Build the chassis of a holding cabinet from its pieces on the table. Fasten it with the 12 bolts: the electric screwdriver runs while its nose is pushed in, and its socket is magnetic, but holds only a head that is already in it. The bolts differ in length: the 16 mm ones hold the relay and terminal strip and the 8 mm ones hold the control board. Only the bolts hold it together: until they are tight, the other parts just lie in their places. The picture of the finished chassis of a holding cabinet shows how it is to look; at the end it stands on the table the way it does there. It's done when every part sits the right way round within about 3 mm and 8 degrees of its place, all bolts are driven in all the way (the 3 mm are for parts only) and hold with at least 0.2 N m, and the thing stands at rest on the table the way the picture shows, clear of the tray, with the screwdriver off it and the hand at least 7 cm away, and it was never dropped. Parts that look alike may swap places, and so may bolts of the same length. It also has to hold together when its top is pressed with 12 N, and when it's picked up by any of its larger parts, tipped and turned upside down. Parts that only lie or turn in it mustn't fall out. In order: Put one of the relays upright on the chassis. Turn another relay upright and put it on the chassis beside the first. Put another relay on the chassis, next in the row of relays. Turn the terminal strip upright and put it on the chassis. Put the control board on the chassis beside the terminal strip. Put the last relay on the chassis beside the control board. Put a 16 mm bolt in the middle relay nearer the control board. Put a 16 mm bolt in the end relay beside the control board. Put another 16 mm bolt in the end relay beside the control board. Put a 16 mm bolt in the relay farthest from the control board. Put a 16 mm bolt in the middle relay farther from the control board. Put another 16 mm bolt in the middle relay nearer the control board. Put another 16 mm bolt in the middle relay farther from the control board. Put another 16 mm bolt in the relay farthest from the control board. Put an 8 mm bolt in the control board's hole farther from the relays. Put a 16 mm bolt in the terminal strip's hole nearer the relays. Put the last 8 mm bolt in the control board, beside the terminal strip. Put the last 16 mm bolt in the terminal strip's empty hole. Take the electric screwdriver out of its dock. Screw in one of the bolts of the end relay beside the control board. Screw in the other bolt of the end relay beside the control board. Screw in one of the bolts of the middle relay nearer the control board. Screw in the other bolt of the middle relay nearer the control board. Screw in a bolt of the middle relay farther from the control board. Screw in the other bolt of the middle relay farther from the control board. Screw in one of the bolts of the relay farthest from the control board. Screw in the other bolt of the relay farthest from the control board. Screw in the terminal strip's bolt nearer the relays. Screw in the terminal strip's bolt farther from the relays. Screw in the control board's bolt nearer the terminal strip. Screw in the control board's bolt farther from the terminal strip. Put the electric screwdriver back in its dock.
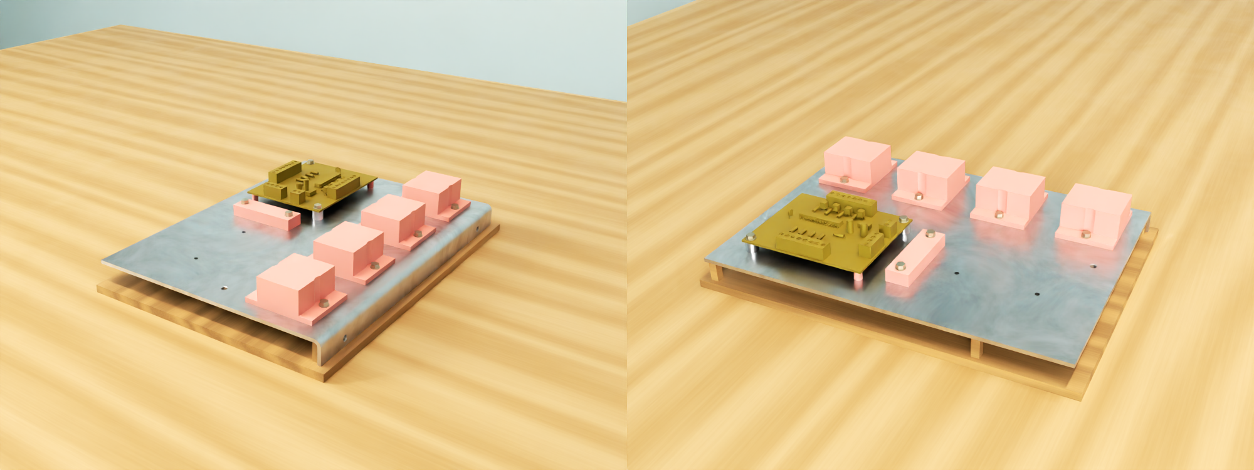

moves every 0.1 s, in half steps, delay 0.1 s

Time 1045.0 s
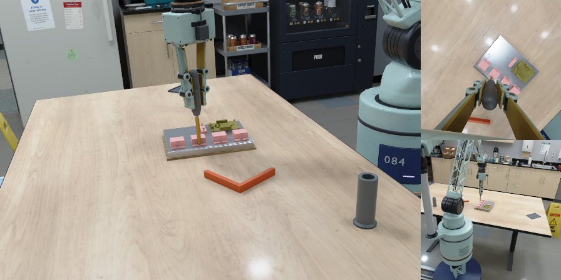C522 R484595562500600499573501568031e565427573

hold
hold
hold
hold
R501512498
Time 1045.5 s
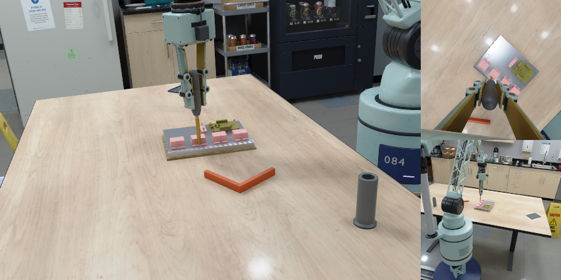C522 R484595562500600499573501568031e565427573

hold
hold
hold
R502512501
hold
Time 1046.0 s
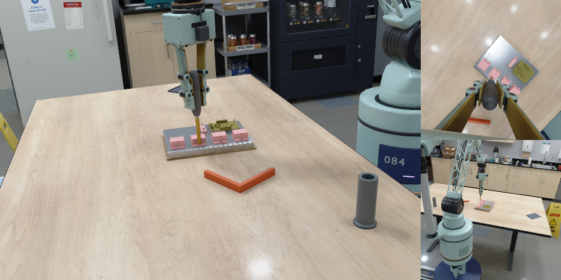C522 R484596562500600499573501568031e565427573

hold
hold
hold
hold
hold
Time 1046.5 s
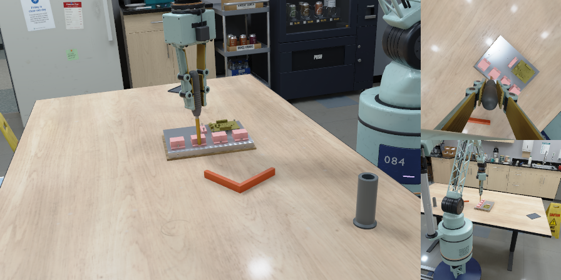C522 R484596562500600499573501568031e565427573

hold
hold
R500512500
hold
hold
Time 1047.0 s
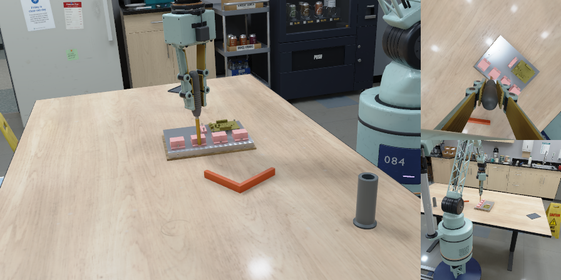C522 R484596562500600499573501568031e565427573

hold
hold
hold
hold
hold
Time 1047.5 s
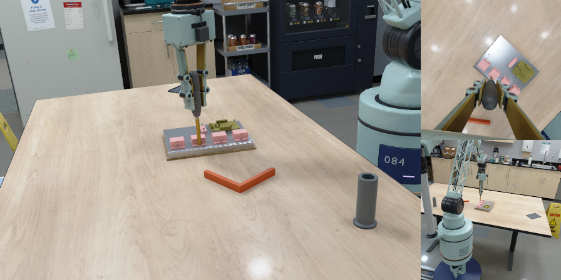C522 R484596562500600499573501568031e565427573

hold
hold
hold
hold
hold
hold
hold
hold
R500512500
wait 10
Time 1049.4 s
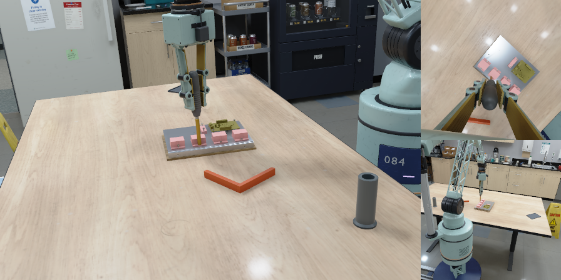C522 R484596562500600499573501568031e565427573

R503508499502498501500
R503502499500496500500
R500498500500496500500
R500496500
R500490500
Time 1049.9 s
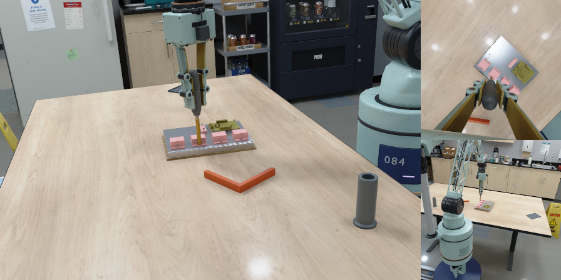C522 R484595562500600499572501570031e565427573

R503482499
R502470501
R500464500
R500466500
R498472499
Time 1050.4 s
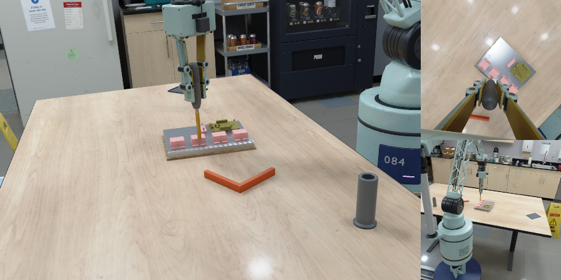C522 R484589562500600499572501570031e569425574

R491484499
R482494495
R463500491500502500500
R446500487
R439502485500502500500
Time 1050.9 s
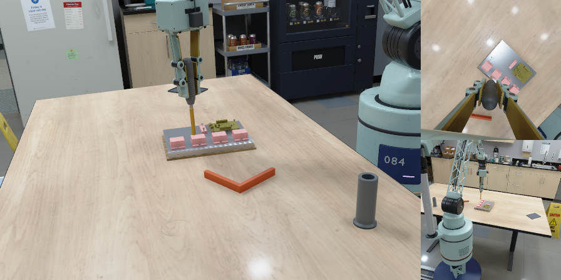C522 R479586561500600499572501569031e568425574

R440508486499502502500
R463512491
R485516498500502504500
R500512500
hold
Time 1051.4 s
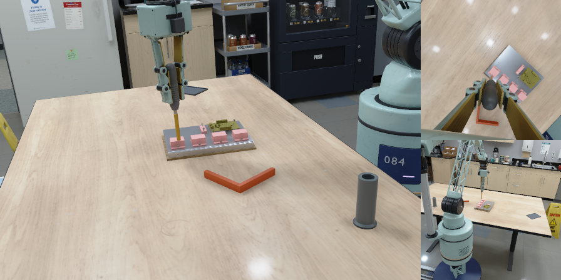C522 R469589558500600499574501568031e559431572

hold
R500498500
hold
hold
hold
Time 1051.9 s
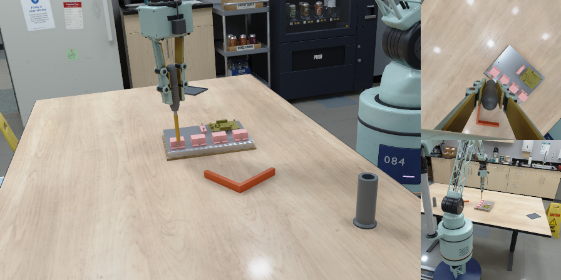C522 R469590558499600499574501568031e559431572

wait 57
R499500502
R497504505
R497510505
R498512503
R499510502
R500506500
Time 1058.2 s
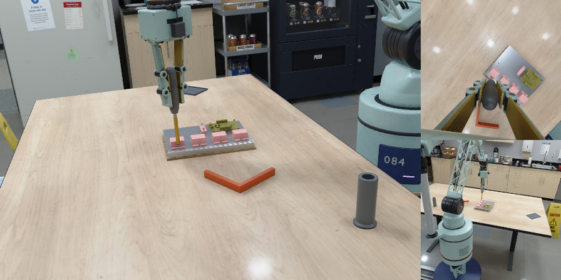C522 R469592559500600499574501568031e558432572

R500504500
R500504500
hold
hold
hold
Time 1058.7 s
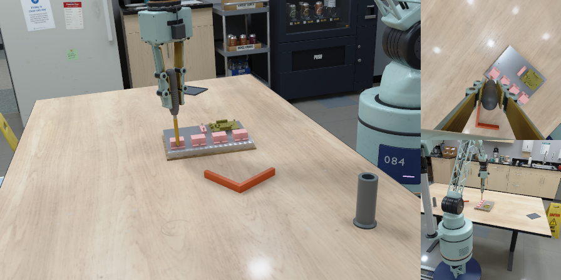C522 R469593559499600499573501568031e557432572

hold
hold
hold
hold
hold
hold
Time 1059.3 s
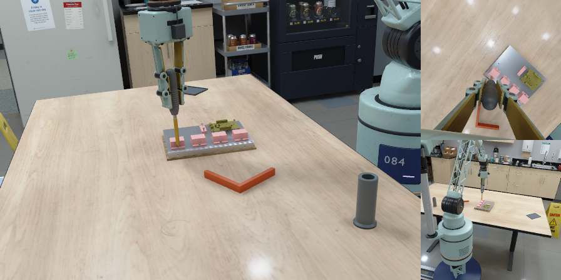C522 R469593559499600499573501568031e557432572

hold
R500504500
R500508500
R500510500
hold
R502508501
R502510501
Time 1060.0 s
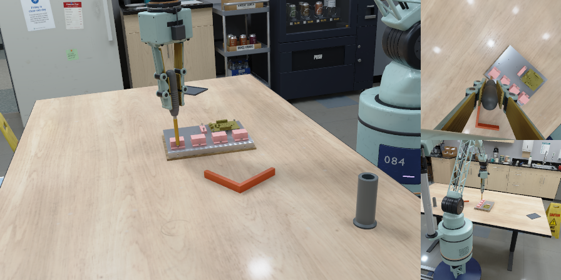C522 R468594559499600499573501568031e557432572

hold
R500508500
R500508500
R500510500
R500510500
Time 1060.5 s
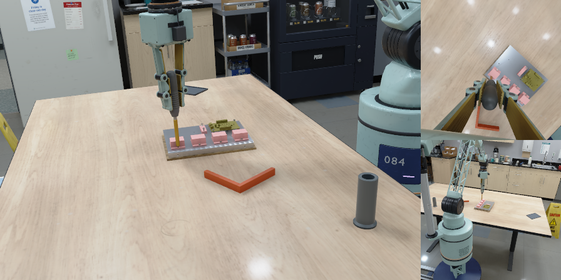C522 R469595559499600499573502568031e556432572

R500510500
R500510500
R500512500
hold
hold
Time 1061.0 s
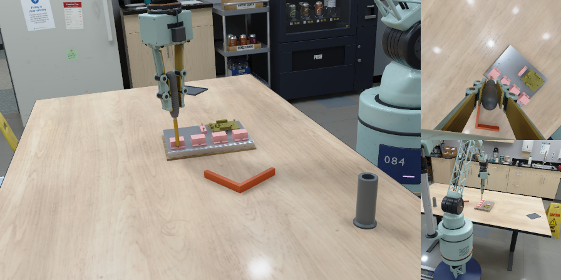C522 R469595559499600499573501568031e556433572

hold
R500512500
hold
hold
R502512501
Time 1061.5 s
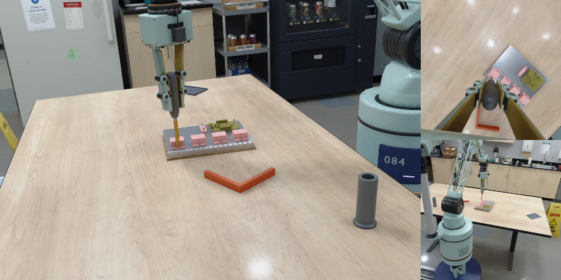C522 R469595559499600499573501568031e556433572

hold
hold
R500512500
R500514500
hold
